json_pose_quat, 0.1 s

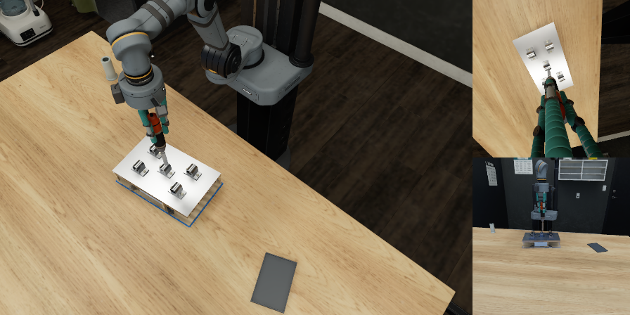R 542 110 283, 0 2 -100, -87 -50 -1, 33. Base. Camera 866 693 1080, -42 -38 -83, -67 74 0
{"arm": {"position": [0.542, 0.110, 0.283], "rotation": [0.007, -0.865, 0.501, 0.005], "gripper": 0.033}, "base": [0.000, 0.000, 0.000]}

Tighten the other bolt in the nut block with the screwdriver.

{"arm": {"position": [0.545, 0.086, 0.281], "rotation": [0.008, -0.865, 0.501, 0.006], "gripper": 0.000}}
